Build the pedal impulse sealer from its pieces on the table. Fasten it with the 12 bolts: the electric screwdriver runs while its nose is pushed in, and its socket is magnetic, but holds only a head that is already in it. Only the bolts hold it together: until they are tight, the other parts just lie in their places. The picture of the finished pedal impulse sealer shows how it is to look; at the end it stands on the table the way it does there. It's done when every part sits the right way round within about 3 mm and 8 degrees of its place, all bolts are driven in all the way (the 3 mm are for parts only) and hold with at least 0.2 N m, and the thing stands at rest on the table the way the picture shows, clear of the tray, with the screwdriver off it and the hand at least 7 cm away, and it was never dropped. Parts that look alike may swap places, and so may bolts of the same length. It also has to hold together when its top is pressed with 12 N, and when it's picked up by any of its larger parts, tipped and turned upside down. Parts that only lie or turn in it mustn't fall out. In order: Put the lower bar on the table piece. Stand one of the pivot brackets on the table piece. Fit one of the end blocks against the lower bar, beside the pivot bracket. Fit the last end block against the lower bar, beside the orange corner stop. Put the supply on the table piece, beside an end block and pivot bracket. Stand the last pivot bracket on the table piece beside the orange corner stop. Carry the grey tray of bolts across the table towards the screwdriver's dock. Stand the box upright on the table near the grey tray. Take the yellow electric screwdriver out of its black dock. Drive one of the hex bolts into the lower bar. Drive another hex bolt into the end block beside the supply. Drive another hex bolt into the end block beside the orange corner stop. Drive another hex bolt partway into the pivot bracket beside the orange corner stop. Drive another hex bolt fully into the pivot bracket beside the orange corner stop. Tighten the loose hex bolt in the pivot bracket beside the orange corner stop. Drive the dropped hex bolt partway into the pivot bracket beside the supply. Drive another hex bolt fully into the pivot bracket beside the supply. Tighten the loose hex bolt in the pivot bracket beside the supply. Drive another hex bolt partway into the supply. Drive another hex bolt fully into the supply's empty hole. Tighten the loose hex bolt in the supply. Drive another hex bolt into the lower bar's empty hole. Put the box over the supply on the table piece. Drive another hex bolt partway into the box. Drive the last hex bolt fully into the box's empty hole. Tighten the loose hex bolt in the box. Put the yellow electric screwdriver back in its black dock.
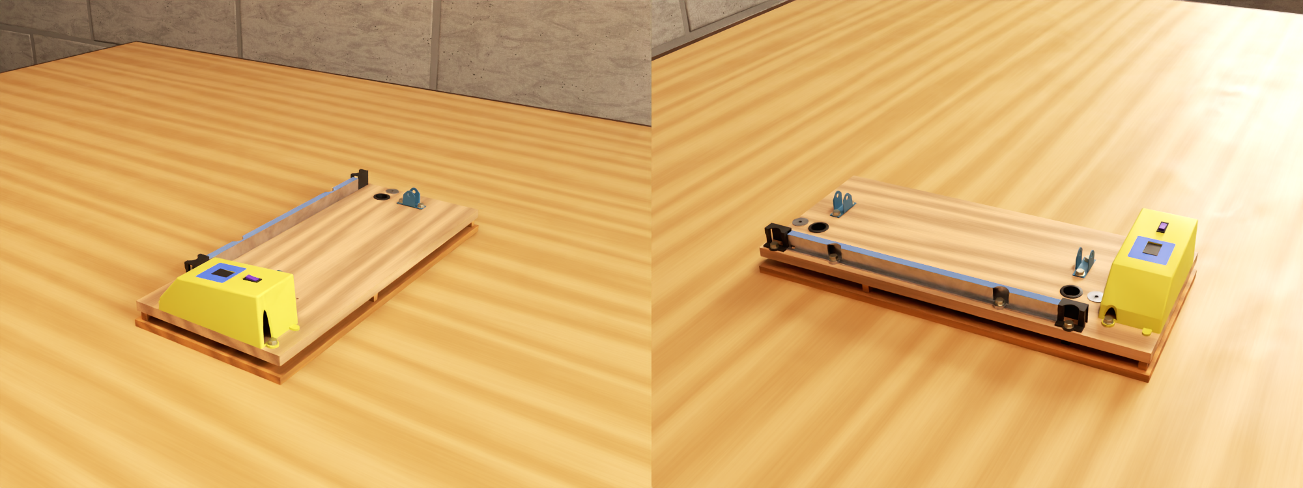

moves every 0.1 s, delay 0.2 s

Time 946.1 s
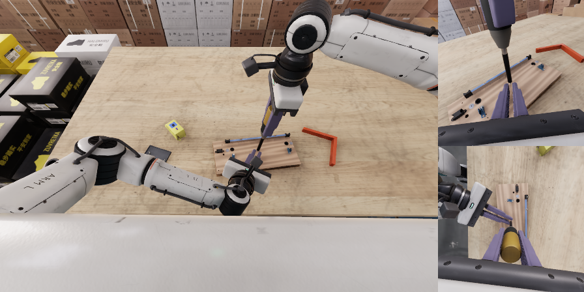C559 R537600326500600500507500600034e604540291 L535637324541553575588499453009e440580290

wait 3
R500497499 L499499498
R500494499 L498497496
R500492500 L494495493499499499500
R500491500 L490492490497498498500
R495492499 L483490489491495495500
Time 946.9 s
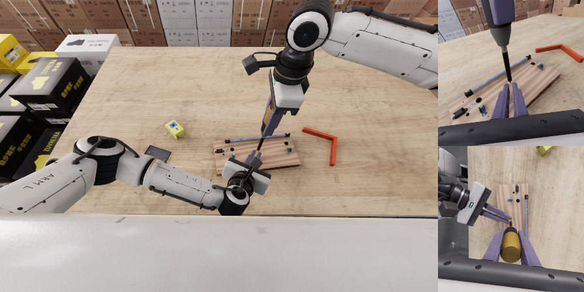C559 R537598325500600500507500600034e604540291 L535636323540553575588499453009e439580290

R487496496500499500500 L474489492484492491500
R476501493500498500500 L465490494479489488500
R465505491500498500500e475500514 L458492495476486487500
R463508490500498500500 L454495495475484488500e451486491
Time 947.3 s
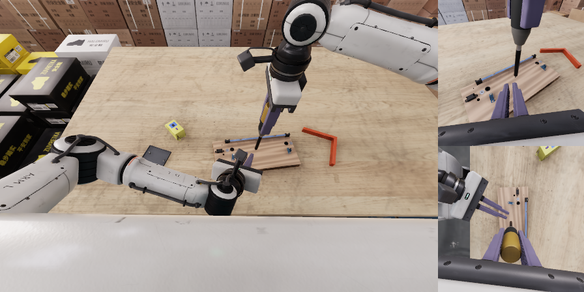C559 R533596324500600500506500600034e602539292 L525632319540562568591482463009e430579290

R467509491500498500500 L452498495476484489500
R478511493500498500500 L452500495477484490500
R489512496 L451503494478484492500
R496508499 L450502495479484493500
